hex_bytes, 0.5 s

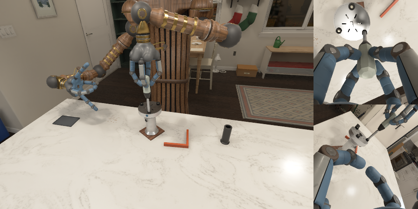R -381 418 862, 96 8 -28, -28 0 -96, 8, tips 0 -14 163, 145 0 158, 0 14 163, -146 0 158. L -62 321 712, -1 100 -4, 98 0 -19, 26, tips 0 21 178, 20 -5 175, -7 -25 178, -25 4 178. Base. Camera 1434, -2 53 85, 100 5 0

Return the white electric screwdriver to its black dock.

7F780A7FA800800800F4E8008008008008008008008008008008008007E99665148107E87FDF04800800800800800800800800800800800800800800800
